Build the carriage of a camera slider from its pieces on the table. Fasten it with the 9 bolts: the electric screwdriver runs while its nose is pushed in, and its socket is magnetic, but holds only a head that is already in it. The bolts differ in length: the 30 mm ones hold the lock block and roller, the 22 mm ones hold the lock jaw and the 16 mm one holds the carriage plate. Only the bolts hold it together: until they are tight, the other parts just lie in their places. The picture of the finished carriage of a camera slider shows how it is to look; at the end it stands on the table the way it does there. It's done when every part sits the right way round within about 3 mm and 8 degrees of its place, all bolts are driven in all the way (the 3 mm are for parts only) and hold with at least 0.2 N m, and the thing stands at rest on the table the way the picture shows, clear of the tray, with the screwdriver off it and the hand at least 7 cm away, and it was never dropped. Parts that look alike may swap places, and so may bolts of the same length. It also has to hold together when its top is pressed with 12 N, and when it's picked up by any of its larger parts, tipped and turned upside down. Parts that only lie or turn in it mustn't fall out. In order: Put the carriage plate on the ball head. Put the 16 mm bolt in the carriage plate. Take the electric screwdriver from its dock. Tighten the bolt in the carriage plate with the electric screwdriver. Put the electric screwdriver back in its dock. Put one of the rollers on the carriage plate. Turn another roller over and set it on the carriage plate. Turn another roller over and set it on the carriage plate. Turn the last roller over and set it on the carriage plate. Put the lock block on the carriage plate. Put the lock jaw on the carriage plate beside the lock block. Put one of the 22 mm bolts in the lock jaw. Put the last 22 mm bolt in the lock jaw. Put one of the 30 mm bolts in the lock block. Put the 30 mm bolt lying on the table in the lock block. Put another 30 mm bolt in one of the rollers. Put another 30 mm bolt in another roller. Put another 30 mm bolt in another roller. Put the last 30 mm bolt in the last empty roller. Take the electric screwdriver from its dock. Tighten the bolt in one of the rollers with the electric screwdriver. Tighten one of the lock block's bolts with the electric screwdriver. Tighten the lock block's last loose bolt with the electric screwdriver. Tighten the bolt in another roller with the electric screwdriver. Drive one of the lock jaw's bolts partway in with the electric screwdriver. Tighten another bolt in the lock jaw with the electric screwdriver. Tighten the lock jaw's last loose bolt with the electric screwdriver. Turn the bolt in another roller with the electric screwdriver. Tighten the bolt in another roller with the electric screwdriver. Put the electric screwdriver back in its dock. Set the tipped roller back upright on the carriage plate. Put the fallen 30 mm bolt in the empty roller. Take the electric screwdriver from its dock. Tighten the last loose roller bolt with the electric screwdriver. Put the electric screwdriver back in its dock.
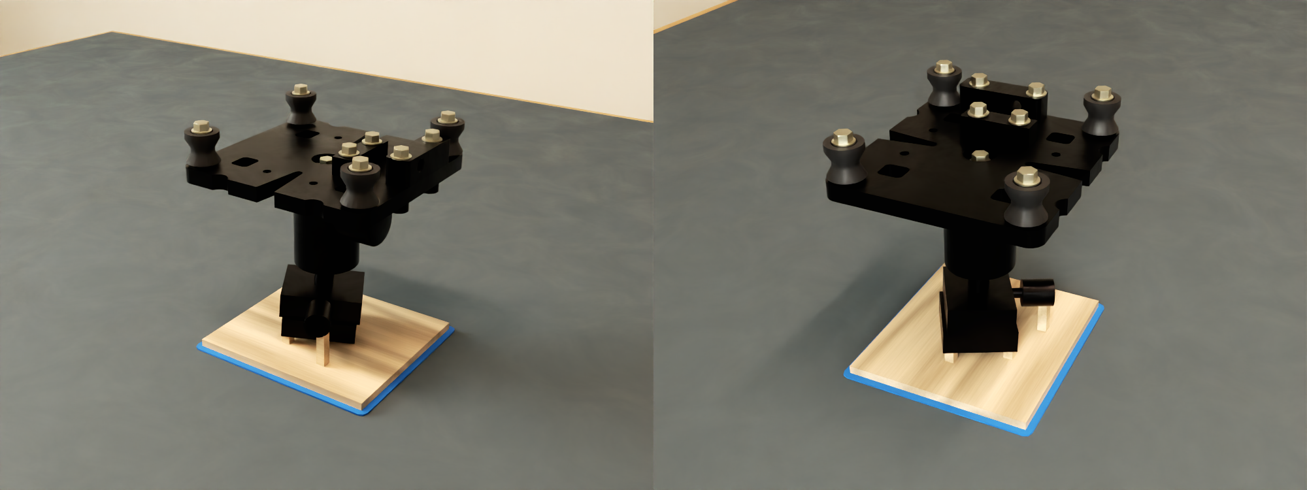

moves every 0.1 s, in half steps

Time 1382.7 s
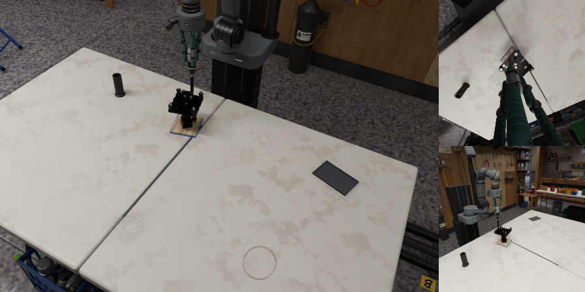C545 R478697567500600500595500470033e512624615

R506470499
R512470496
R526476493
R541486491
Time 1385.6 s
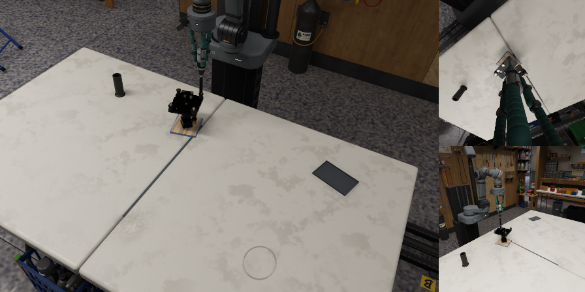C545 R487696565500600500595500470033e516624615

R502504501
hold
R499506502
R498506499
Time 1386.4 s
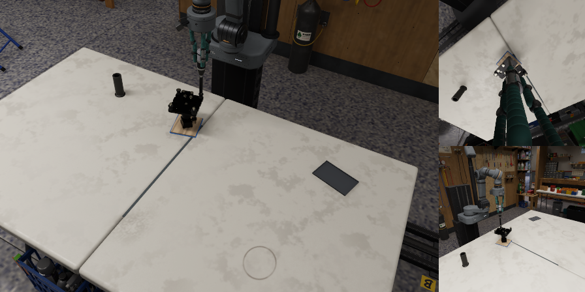C545 R487697565500600500595500470033e516624615

hold
R500504500
hold
R500506500
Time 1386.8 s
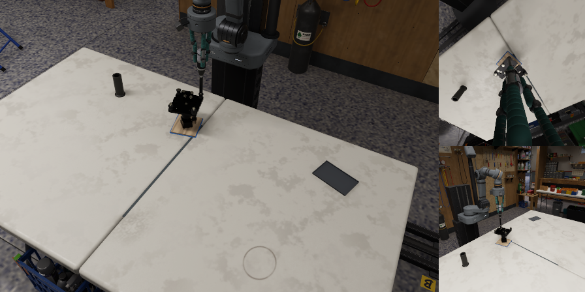C545 R487697565500600500595500470033e516624616

hold
hold
hold
R500506500
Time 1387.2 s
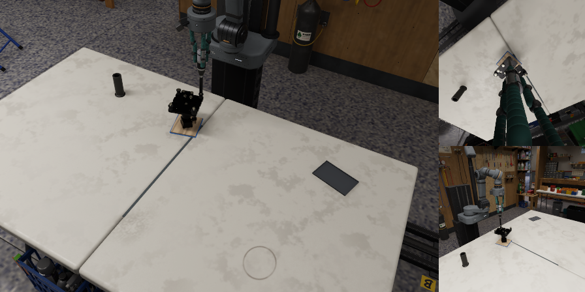C545 R487697565500600500595500470033e516624615

hold
hold
R500506500
hold
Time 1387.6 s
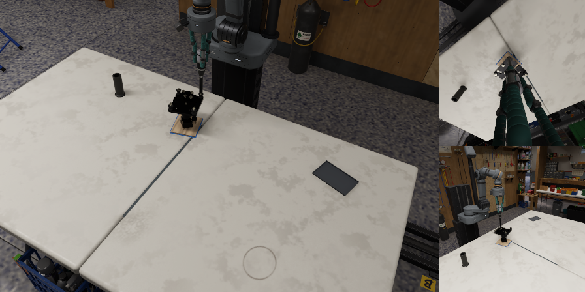C545 R487697565500600500595500470033e516624615

hold
hold
R500506500
hold
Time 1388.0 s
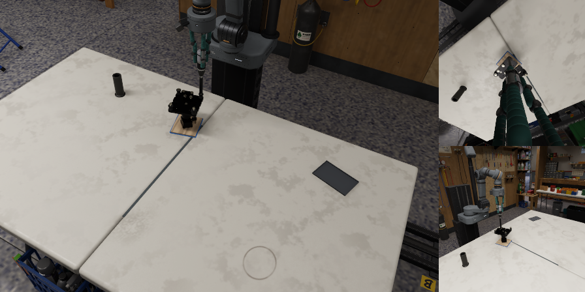C545 R487698565500600500595500470033e516624615

hold
R500506500
hold
hold
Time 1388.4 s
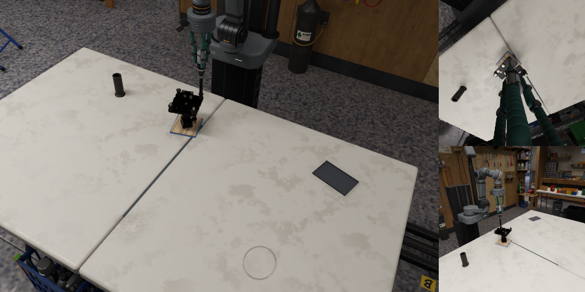C545 R487698565500600500595500470033e516624615

hold
R500506500
hold
hold
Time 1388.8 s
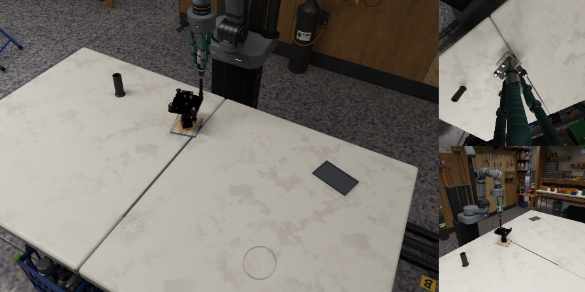C545 R487698565500600500595500470033e516624616

hold
R500506500
hold
hold
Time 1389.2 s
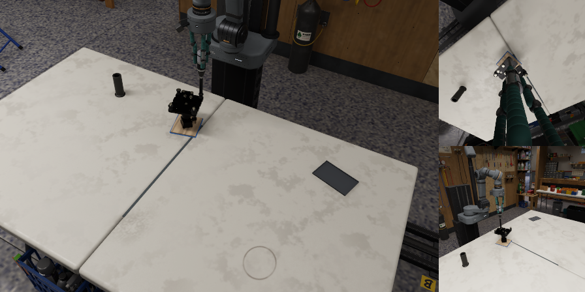C545 R487698565500600500595500470033e516624616

hold
R500506500
hold
hold
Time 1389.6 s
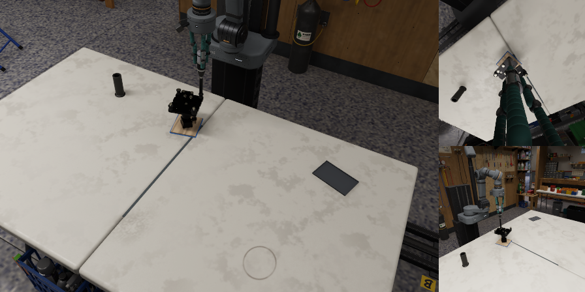C545 R487698565500600500595500470033e516624616

hold
Re507500493
hold
hold
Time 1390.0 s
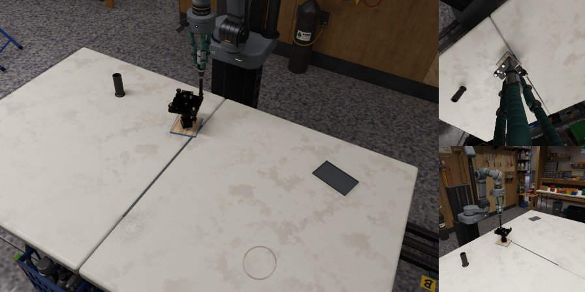C545 R487698565500600500595500470033e517624615

hold
hold
hold
hold
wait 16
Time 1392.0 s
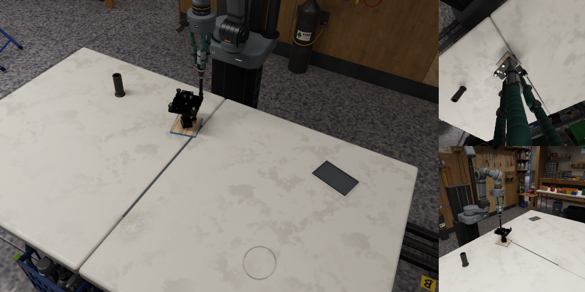C545 R487698565500600500595500470033e517624615

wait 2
R500500500
R502490501
R500480500
R499470497
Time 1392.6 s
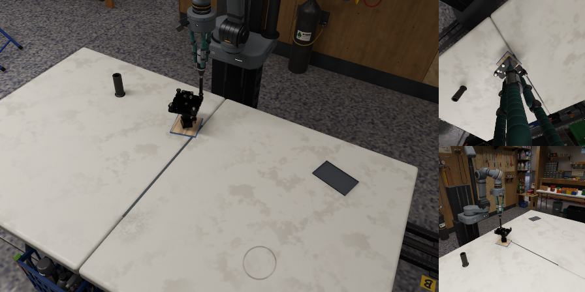C545 R487696565500600500595500470033e517624615

R486472491
R465488480
R462504478
R474514486
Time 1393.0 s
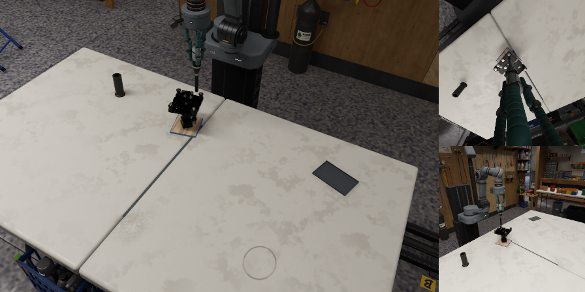C545 R482694562501600501595499470033e512624610

R490512496
hold
hold
hold
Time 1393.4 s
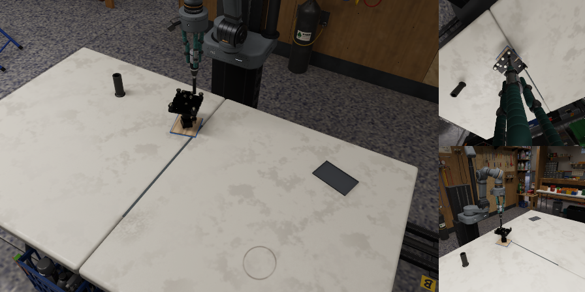C545 R481695561500600500595500470033e512624610

R500500500
hold
hold
R500498500
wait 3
R497500498
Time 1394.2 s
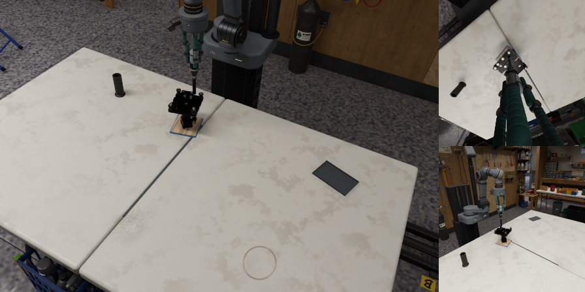C545 R481695561500600500595500470033e512624610

R490500496
R485500493
R484500492
R486500491
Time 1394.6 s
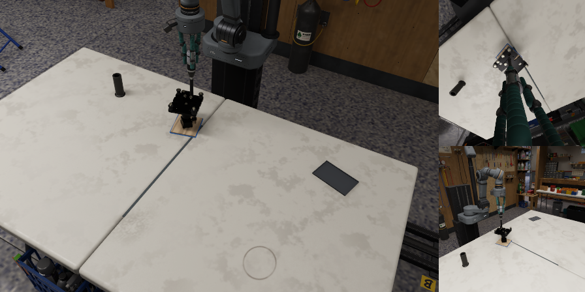C545 R477696559501600500595500470033e510625608

R493502496
R498504499
R502506501
R503508499
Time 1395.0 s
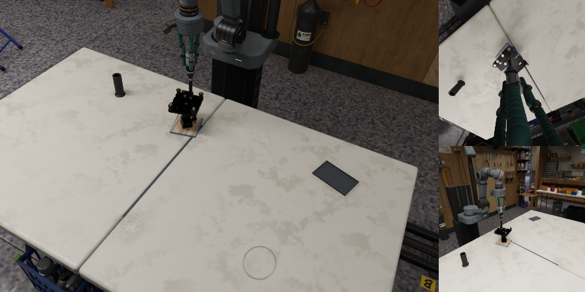C545 R477697559500600500595500470033e509625607

R501510498
R500510500
hold
hold
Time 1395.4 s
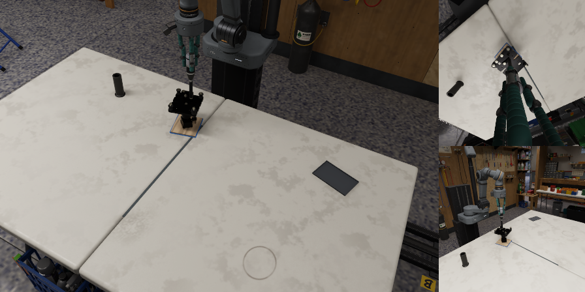C545 R477698559501600499595499470033e509625608

hold
hold
hold
hold
